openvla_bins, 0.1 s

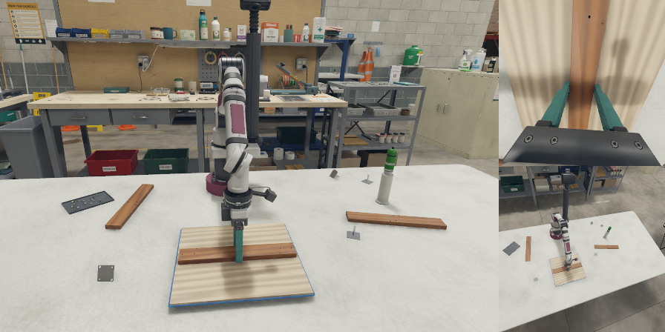R -30 219 773, -2 93 36, 12 36 -93, 47. Camera 1278, 2 -93 -36

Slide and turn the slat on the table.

129 127 129 128 141 133 117
